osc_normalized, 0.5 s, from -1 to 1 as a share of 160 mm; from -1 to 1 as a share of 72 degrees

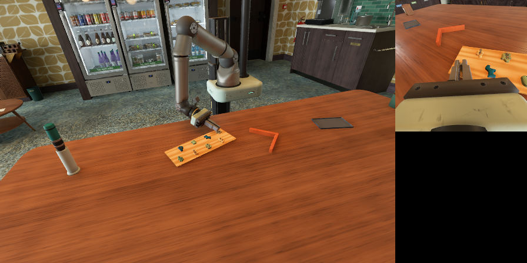R 434 -205 29, 71 61 -34, 65 -76 0, 6. Base. Camera 1220 -443 522, -84 15 -53, 22 97 -8

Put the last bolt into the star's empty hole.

[0.008, 0.001, -0.013, 0.006, 0.006, -0.007, 0.94, 0.000, 0.000, 0.000]
